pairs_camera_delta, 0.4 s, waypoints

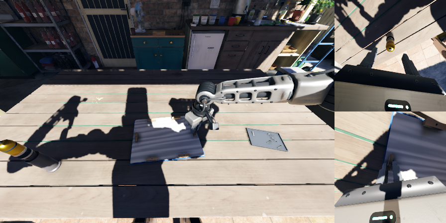R 128 82 523, 0 68 73, -84 39 -37, 14. L -457 57 274, 0 68 73, 71 51 -48, 68. Base. Head 1 47. Camera 481, 0 -68 -73

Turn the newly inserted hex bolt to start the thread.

R: position x=+1 y=+0 z=+0 rotation rx=+0.1 ry=-13.5 rz=-14.5 | L: position x=+0 y=+0 z=+0 | head pan=+0.0 tilt=-0.1
